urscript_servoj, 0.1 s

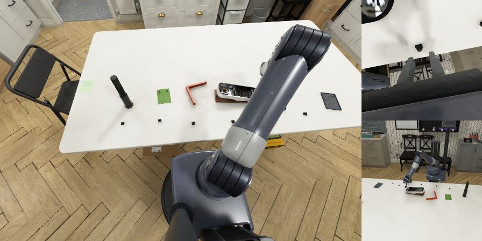R joints 36 58 72 -32 84 -35, 333 -347 39, -68 -15 -72, 22 -98 0, 32. Torso joints 430. Base. Camera 5 146 676, 46 -4 -88, -10 -100 0
servoj([0.6326, 1.0188, 1.2643, -0.5613, 1.4620, -0.6134])
rq_move(180)
set_torso([0.430])
set_base([0.000, 0.000, 0.0000])

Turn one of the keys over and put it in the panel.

servoj([0.6355, 1.0452, 1.2694, -0.5647, 1.4348, -0.5984])
rq_move(186)
